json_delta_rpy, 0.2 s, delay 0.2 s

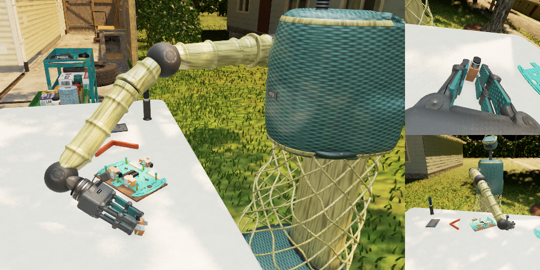R 737 231 37, -75 48 -46, 54 84 0, 25. Base. Camera 777 937 599, -29 -87 -40, -95 31 3

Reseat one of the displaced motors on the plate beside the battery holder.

{"arm": {"position": {"x": 0.1, "y": -0.1, "z": 3.4}, "grip": 0.13}}
